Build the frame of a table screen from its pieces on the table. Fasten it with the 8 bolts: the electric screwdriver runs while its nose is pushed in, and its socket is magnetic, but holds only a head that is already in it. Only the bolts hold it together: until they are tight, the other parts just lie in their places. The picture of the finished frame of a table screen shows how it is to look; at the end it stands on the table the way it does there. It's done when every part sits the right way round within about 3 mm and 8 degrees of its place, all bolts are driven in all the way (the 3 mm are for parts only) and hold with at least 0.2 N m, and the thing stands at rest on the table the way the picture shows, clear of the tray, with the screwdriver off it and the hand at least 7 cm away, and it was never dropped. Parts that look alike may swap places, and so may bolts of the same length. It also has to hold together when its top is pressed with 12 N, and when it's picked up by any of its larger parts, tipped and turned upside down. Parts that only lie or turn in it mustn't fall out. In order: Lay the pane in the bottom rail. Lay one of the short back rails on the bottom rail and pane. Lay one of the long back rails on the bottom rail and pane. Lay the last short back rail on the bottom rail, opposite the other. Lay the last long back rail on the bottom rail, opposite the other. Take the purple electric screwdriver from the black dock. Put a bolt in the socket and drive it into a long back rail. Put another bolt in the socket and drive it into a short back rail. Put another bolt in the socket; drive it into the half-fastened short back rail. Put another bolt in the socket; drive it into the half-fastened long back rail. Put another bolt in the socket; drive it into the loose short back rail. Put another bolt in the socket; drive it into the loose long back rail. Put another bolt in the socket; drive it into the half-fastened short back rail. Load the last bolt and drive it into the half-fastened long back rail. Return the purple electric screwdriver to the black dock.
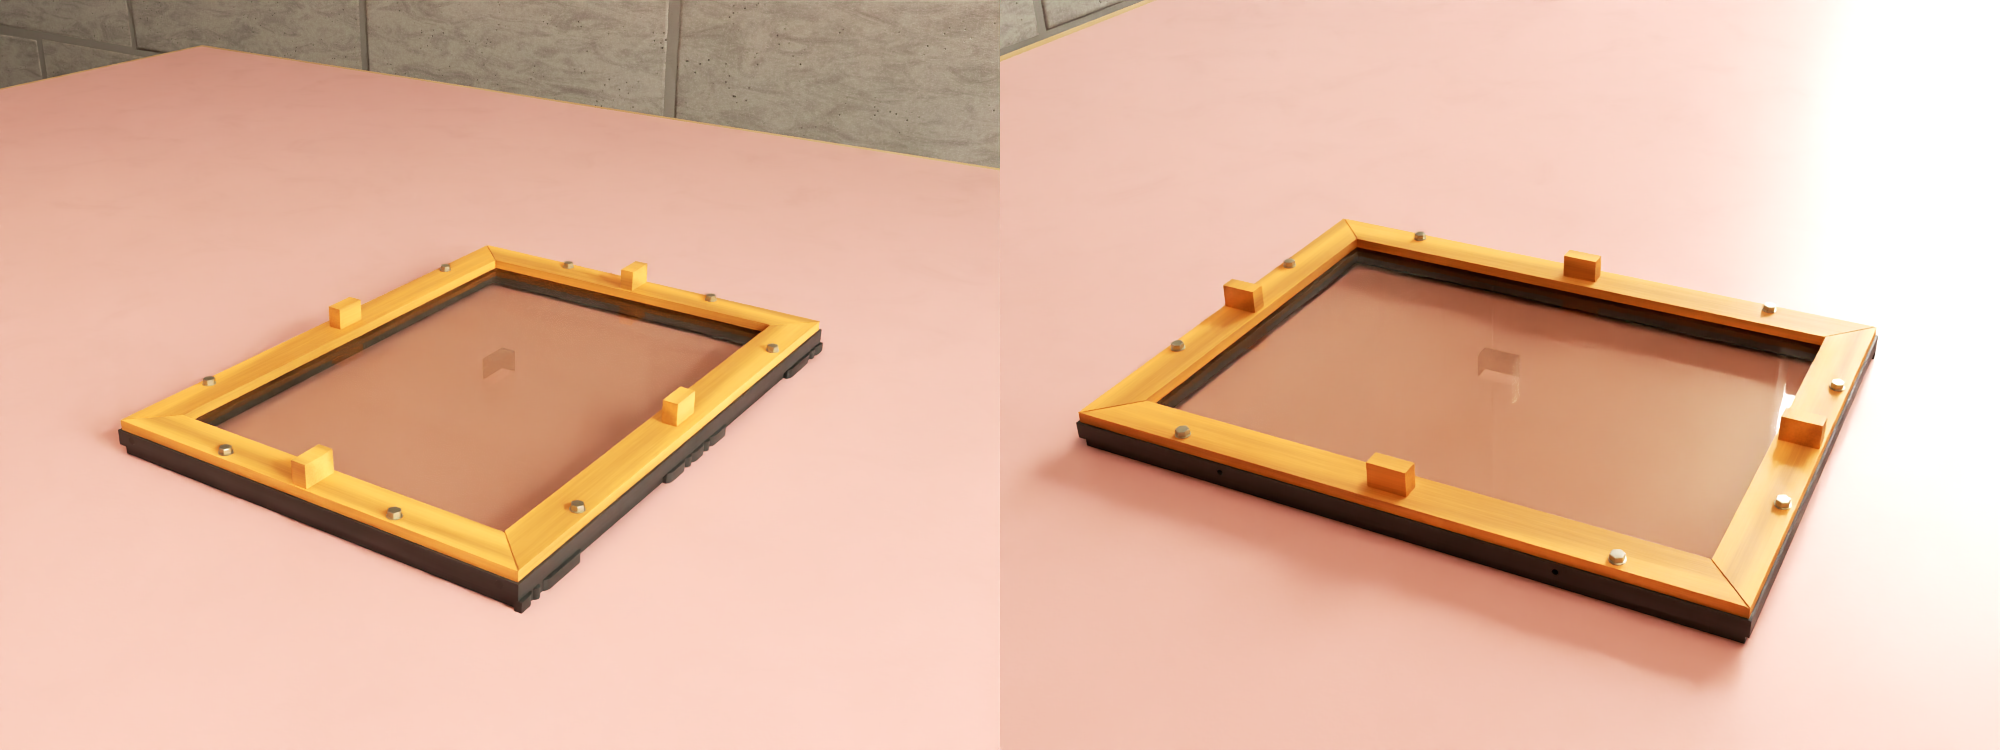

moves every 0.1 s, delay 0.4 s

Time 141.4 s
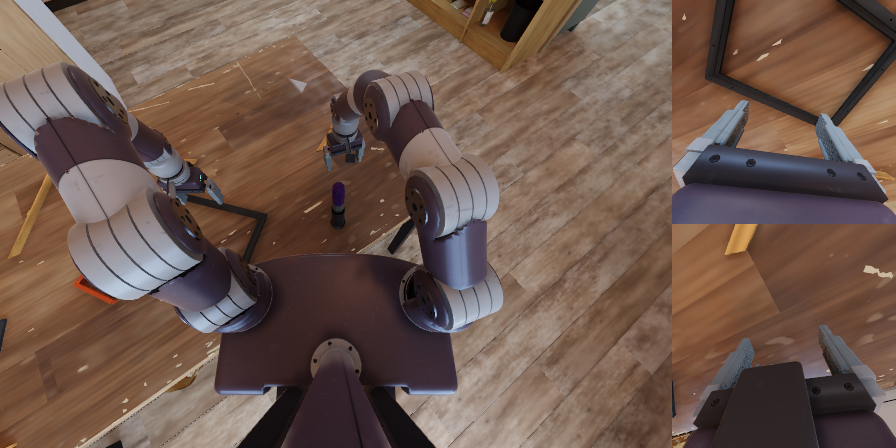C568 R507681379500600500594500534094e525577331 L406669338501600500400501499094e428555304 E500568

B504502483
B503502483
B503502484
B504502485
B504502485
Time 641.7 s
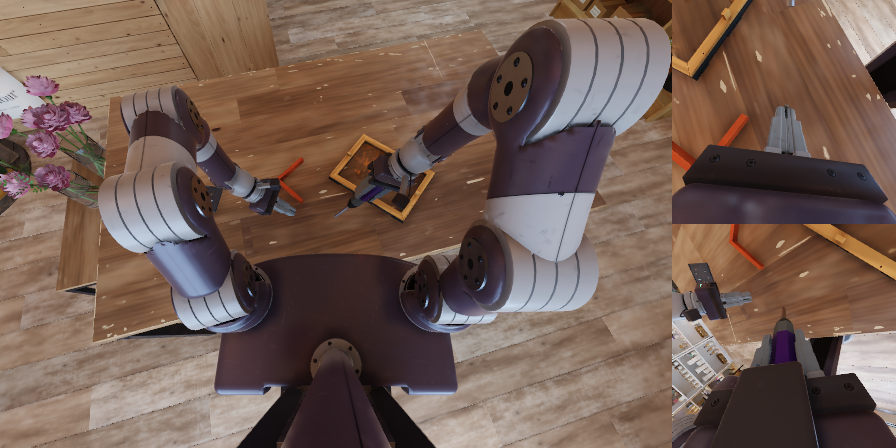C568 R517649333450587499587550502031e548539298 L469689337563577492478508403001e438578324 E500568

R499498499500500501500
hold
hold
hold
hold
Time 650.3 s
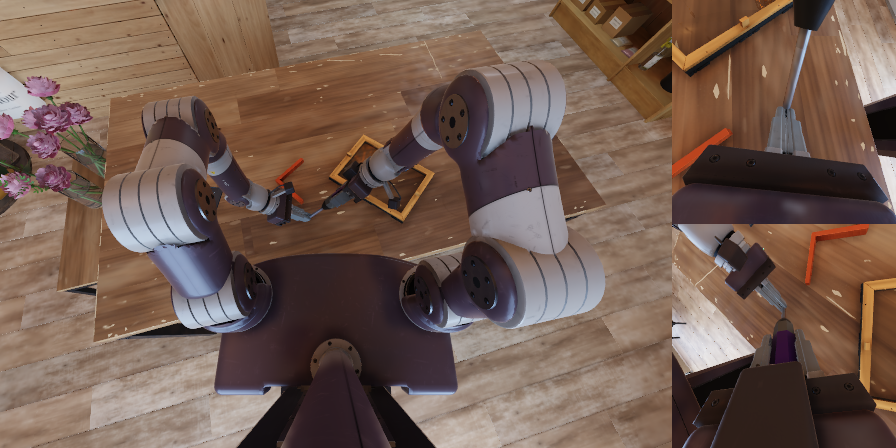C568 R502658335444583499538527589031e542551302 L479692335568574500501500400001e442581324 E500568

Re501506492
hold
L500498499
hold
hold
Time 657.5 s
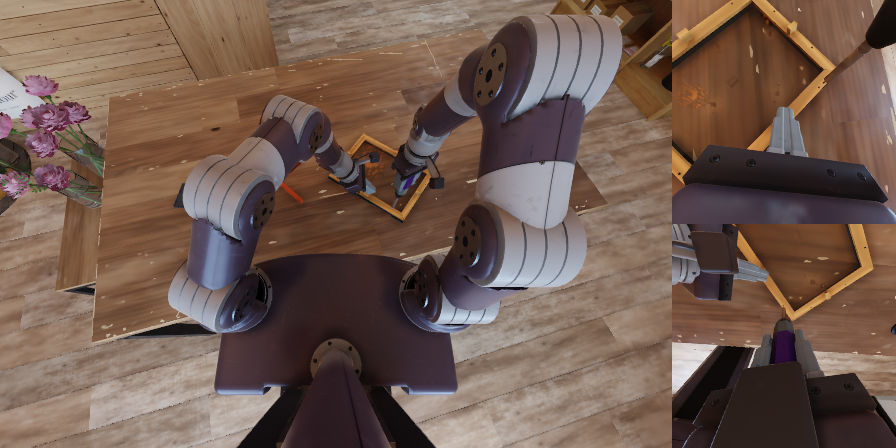C568 R548659346499600500586501551031e548543307 L531694360558581501501500400000e483586329 E500568

L498504502
L498505502
L498505501
L499504501500499501500
L499503500
L499502499500500500500
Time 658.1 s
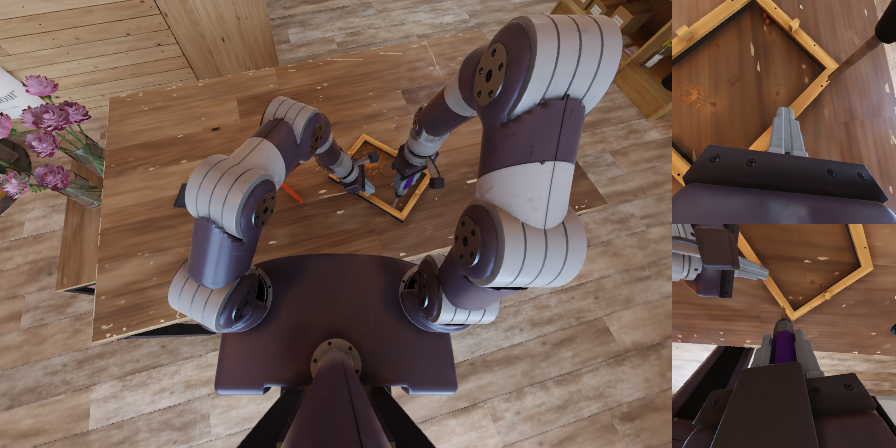C568 R548659346499600500586501551031e548543307 L531695361558581501501500400000e483587330 E500568

hold
L499500499
hold
hold
hold
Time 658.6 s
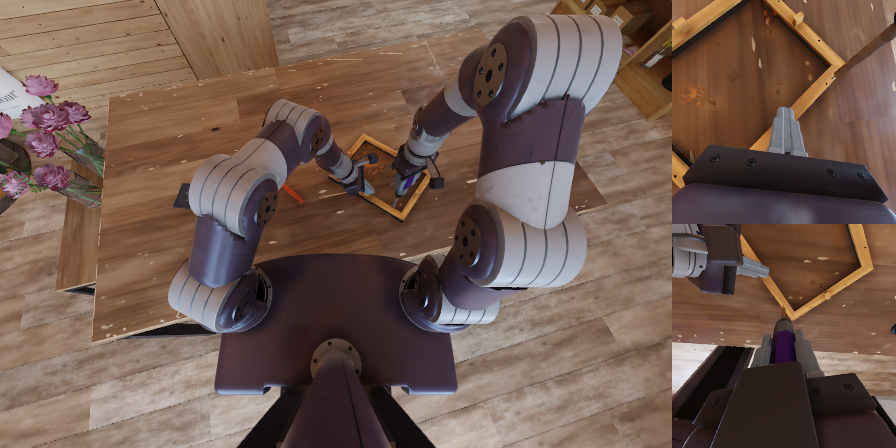C568 R548659346499600500586501551031e548543307 L531698362558582501501500400000e483590330 E500568

hold
hold
hold
hold
hold
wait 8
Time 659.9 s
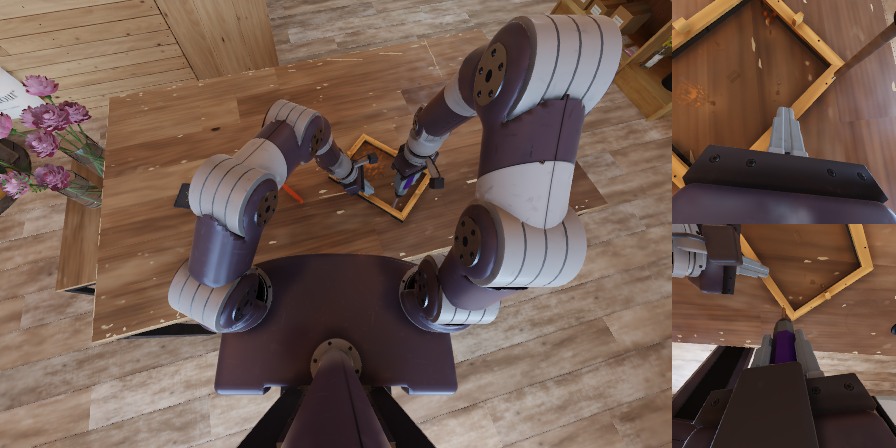C568 R548659346499600500586501551031e548543307 L530698362558582501501500400000e483590330 E500568

hold
hold
hold
hold
hold
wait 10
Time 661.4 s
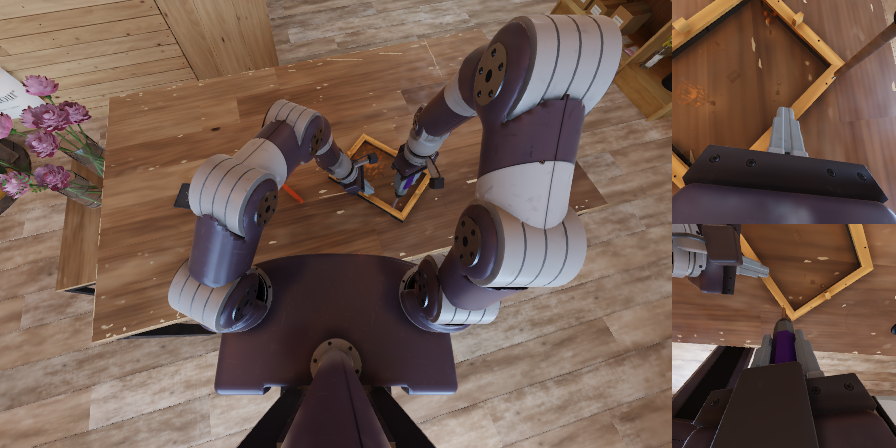C568 R548659346499600500586501551031e548543307 L530698362558582501501500400000e483590330 E500568

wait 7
R499499499
R499501499
R499504499
R499506498
R499507498
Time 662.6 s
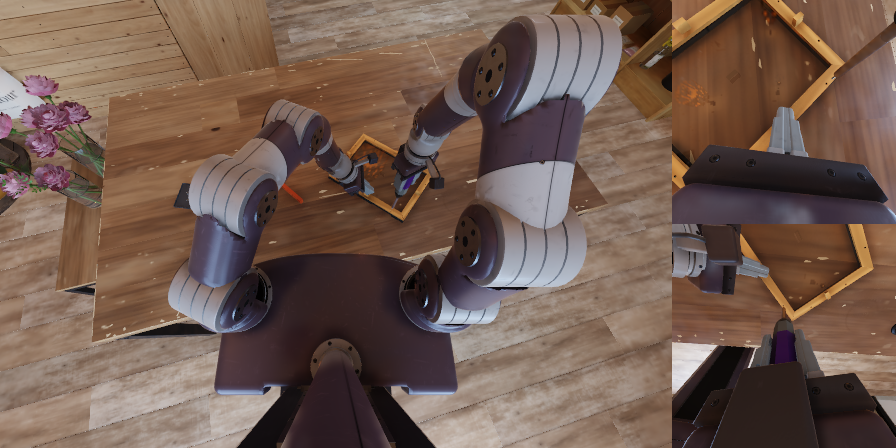C568 R548659346499600500586501551031e548543307 L530698362558582501501500400000e483590330 E500568

R499505499
R499503499
R499501499
R500500499
hold
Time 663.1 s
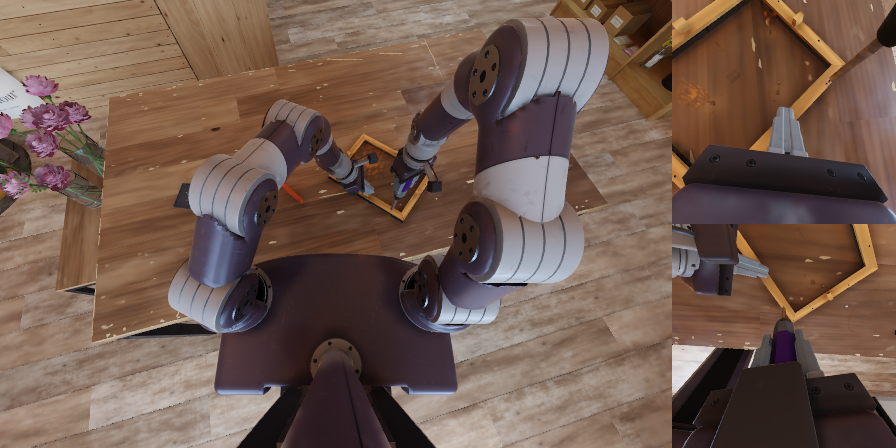C568 R548662346499600500586501551031e548545309 L530698362558582501501500400000e483590330 E500568

hold
R499498499
hold
hold
hold
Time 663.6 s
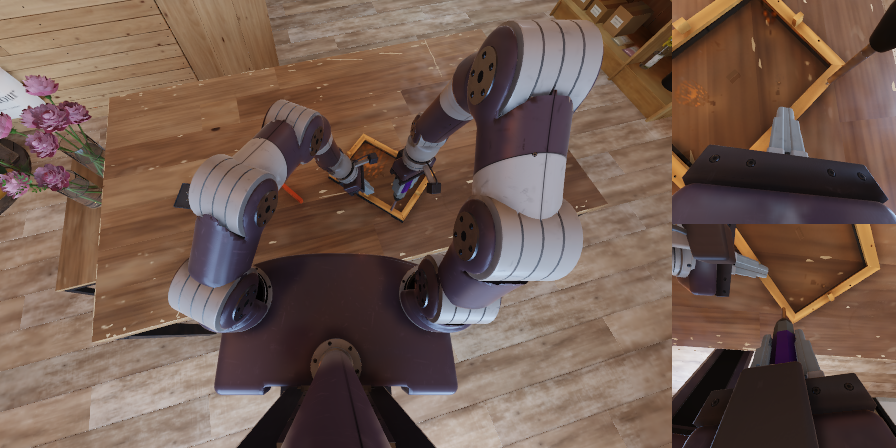C568 R548663346499600500586501551031e548546310 L530698362558582501501500400000e483590330 E500568

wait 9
R499500499
R499501499
R499502499
R500502499
R500502499
R499502499
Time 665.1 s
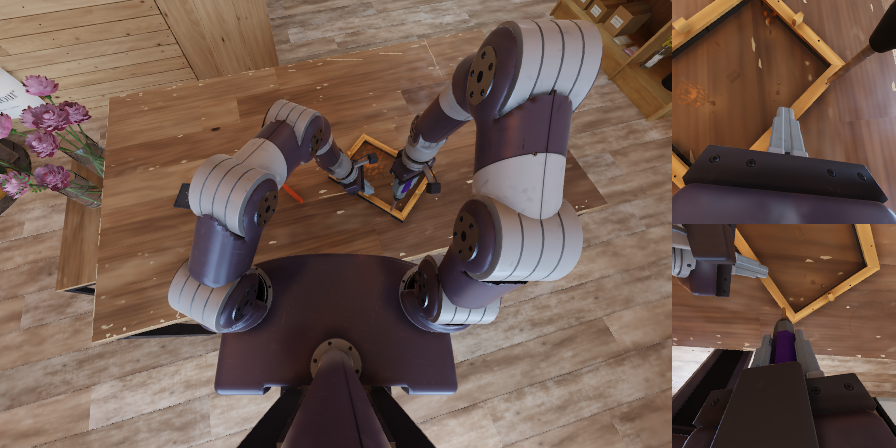C568 R548664346499600500586501551031e548546310 L530698362558582501501500400000e483590330 E500568

R499503499
hold
hold
hold
R500502499
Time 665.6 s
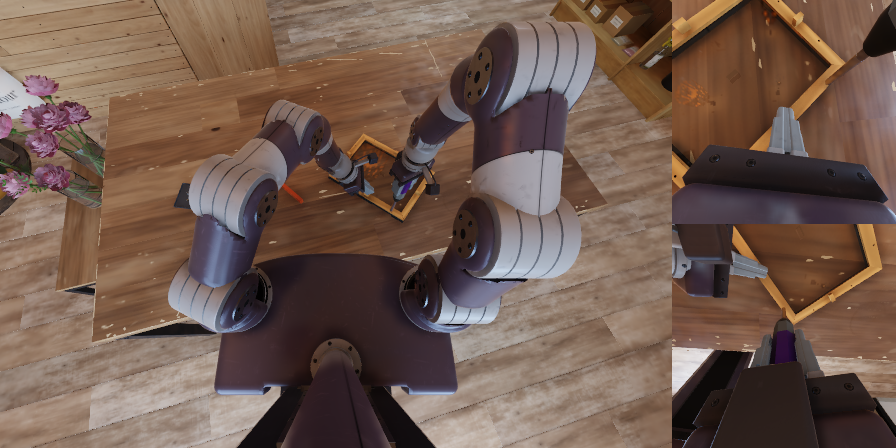C568 R548665346499600500586501551031e548547312 L531698362558582501501500400000e483590331 E500568

hold
hold
R499502499
hold
hold
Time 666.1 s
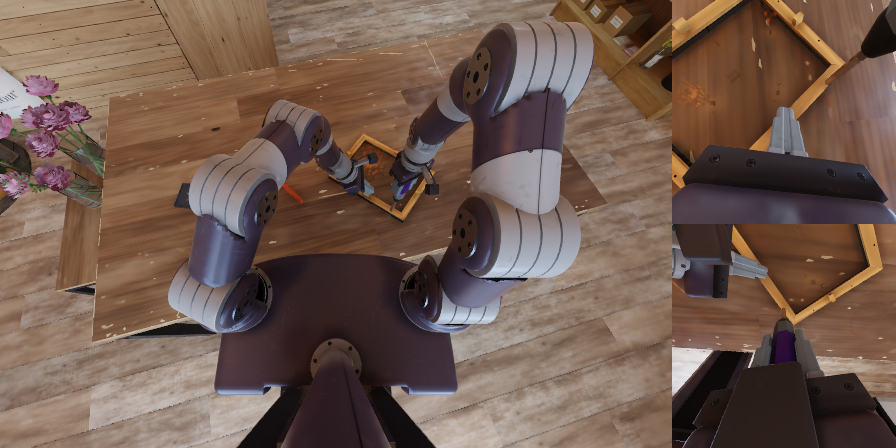C568 R548666346499600500586501551031e548548312 L531698362558582501501500400000e483590331 E500568

R500503499
R499502499
hold
R500502498
hold
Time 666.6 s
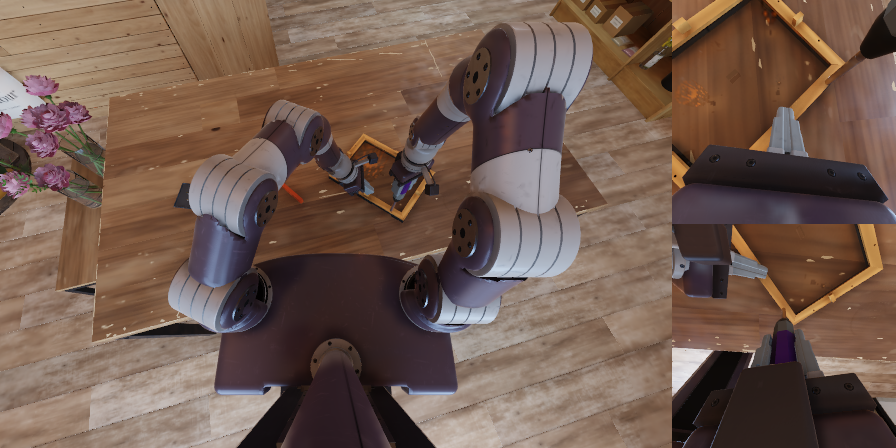C568 R548666347499600500586501551031e548548312 L531698362558582501501500400000e483590331 E500568

hold
R499502499
hold
hold
hold
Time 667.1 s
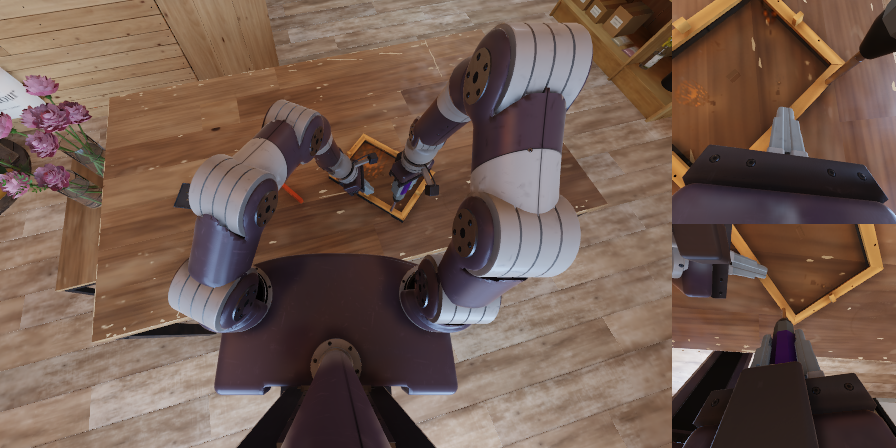C568 R548666346499600500586501551031e549548312 L530698362558582501501500400000e483590331 E500568

R500502499
hold
hold
hold
R499503499
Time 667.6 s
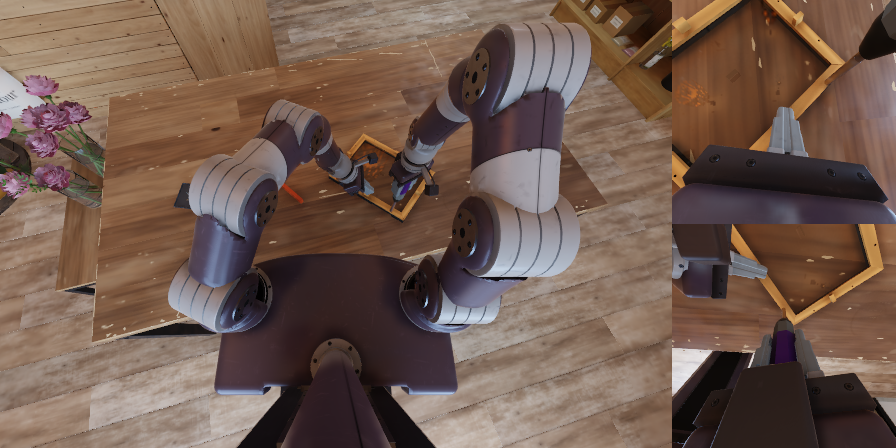C568 R548666346499600500586501551031e548548312 L530698362558582501501500400000e483590331 E500568

hold
R500502499
hold
hold
hold
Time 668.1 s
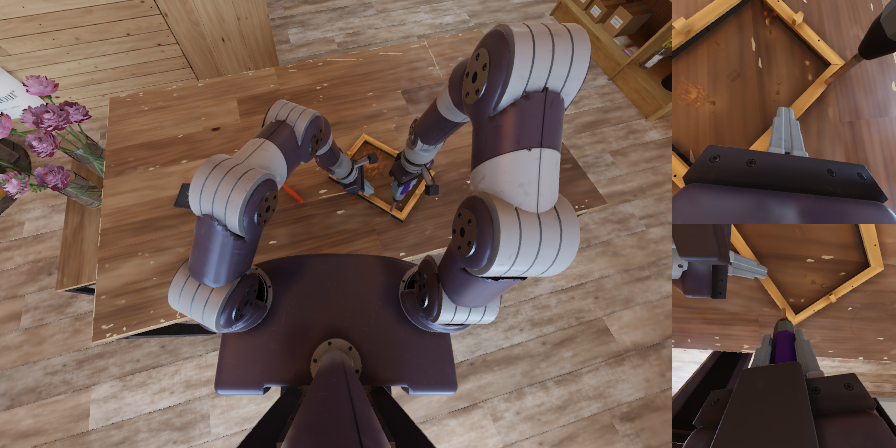C568 R548666346499600500586501551031e548548313 L530698362558582501501500400000e483590331 E500568

hold
R499502498
hold
R500502499
R500503499
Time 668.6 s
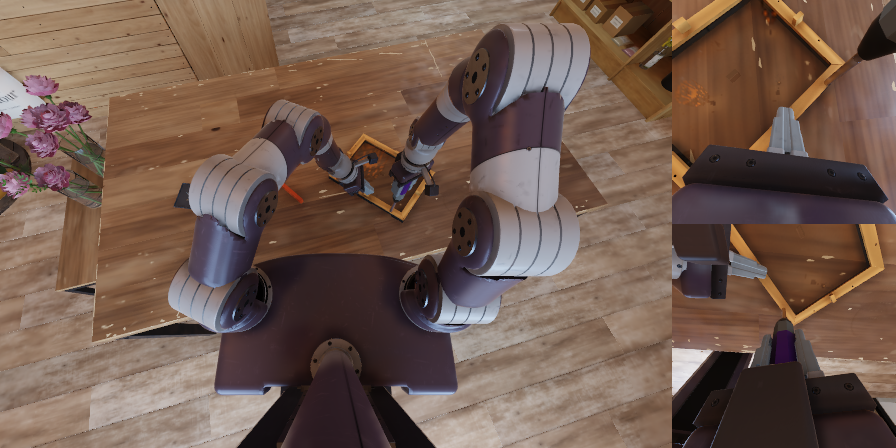C568 R548667346499600500586501551031e549548313 L530698362558582501501500400000e483590331 E500568

hold
hold
hold
hold
hold
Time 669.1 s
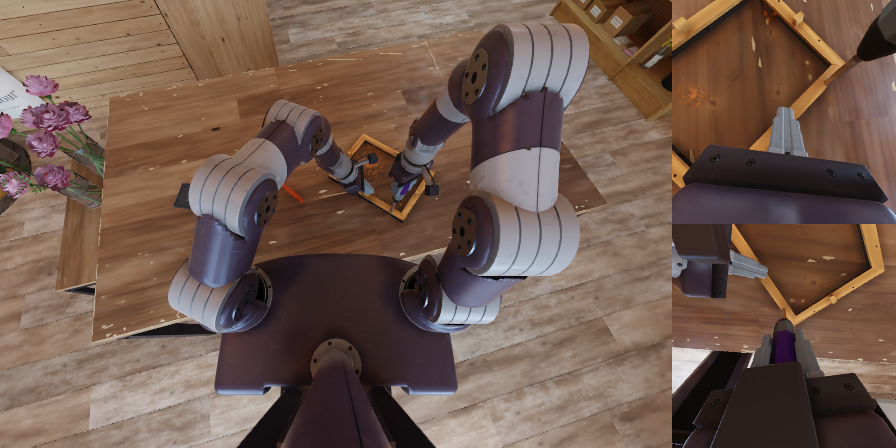C568 R548667346499600500586501551031e549548313 L530698362558582501501500400000e483590331 E500568

hold
hold
hold
hold
hold
hold
hold
hold
hold
R500503499
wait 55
L500501500
R500501499
R500500499 L500501499
R500499499
R500497499
R500494499
R500491499
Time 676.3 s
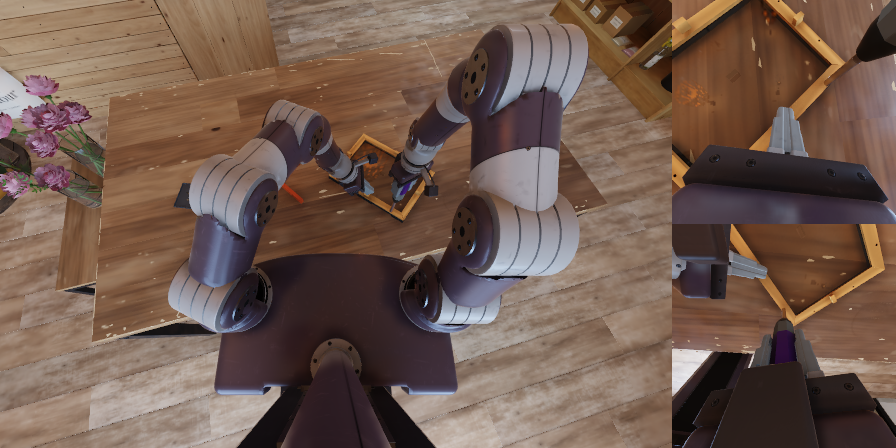C568 R548667347499600500586501551031e549548313 L531698362558582501501500400000e483590331 E500568

R501485499 L500500500
R501484499 L500497500
R500485500 L499492499
R499486500 L496486499500501500514
R499489499 L487485499500501501508
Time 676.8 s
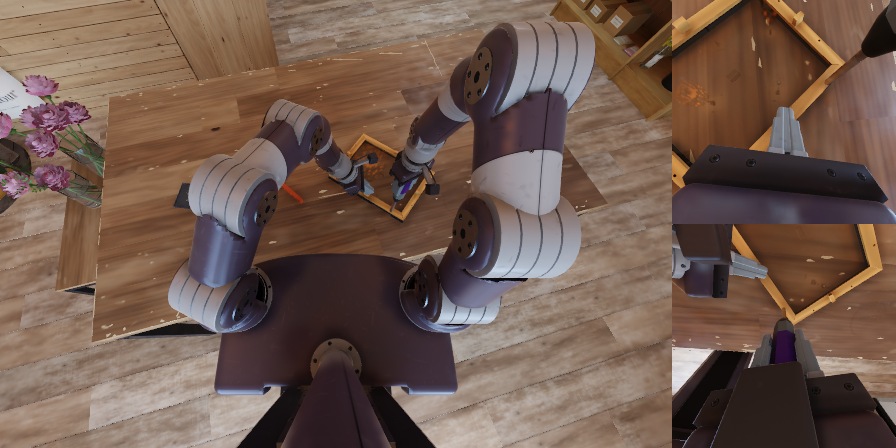C568 R548665346499600500586501551031e548547311 L530697362558582501501500400000e483590330 E500568

R499493499 L478486501501502502500
L465491501501504504500
L455496501501505505500
L449499500502505506500
L447501499502506506500
